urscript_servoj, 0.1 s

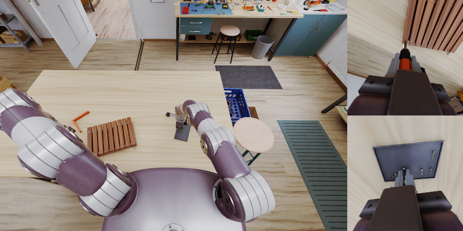R joints -19 95 2 50 0 34 116, 525 -30 778, -1 0 -100, -99 13 1, 8. L joints 55 40 31 78 0 31 -35, 311 543 977, -1 -1 -100, 33 -94 0, 31. Torso joints 850. Base. Camera 14 5 1713, 55 1 -83, 2 -100 0
servoj([-0.3264, 1.6513, 0.0285, 0.8789, 0.0031, 0.5860, 2.0198]) # right
rq_move(234) # right
servoj([0.9619, 0.6923, 0.5438, 1.3566, -0.0068, 0.5435, -0.6167]) # left
rq_move(172) # left
set_torso([0.850])
set_base([0.000, 0.000, 0.0000])

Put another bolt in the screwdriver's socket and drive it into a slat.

servoj([-0.3259, 1.6545, 0.0292, 0.8772, 0.0034, 0.5816, 2.0191]) # right
rq_move(207) # right
servoj([0.9594, 0.6978, 0.5383, 1.3495, -0.0050, 0.5551, -0.6166]) # left
rq_move(255) # left
set_base([0.000, 0.000, 0.0002])
